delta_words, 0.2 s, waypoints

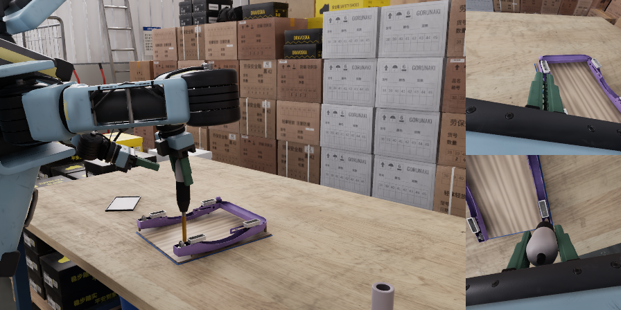R -129 296 1075, 17 98 12, 57 1 -82, 35. L -253 337 1369, 90 39 21, 23 0 -97, 4. Base. Camera 514, 0 22 98, 100 2 0

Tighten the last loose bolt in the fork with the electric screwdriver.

R left 1 down 7 tipaway 0 close 35 L right 0 tipaway 0 open 3 B500500500
